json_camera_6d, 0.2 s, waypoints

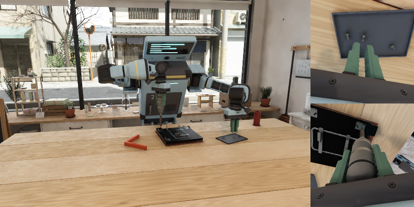R 33 -2 1207, 1 98 21, -69 -14 71, 37. L 445 149 1158, 2 98 20, -98 5 -19, 11. Base. Camera 1201, -1 -98 -21
{"right": {"position": [0.033, -0.002, 1.207], "rotation": [-0.727, 0.154, -0.669, -0.687, -0.142, 0.713], "gripper": 0.037}, "left": {"position": [0.445, 0.149, 1.158], "rotation": [0.193, 0.197, -0.961, -0.981, 0.054, -0.186], "gripper": 0.011}, "base": [0.000, 0.000, 0.000]}

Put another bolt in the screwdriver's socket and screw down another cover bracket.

{"right": {"position": [0.033, 0.007, 1.209], "rotation": [-0.723, 0.158, -0.673, -0.691, -0.134, 0.710], "gripper": 0.027}, "left": {"position": [0.445, 0.167, 1.161], "rotation": [0.191, 0.195, -0.962, -0.981, 0.053, -0.185], "gripper": 0.011}, "base": [0.000, 0.000, 0.000]}
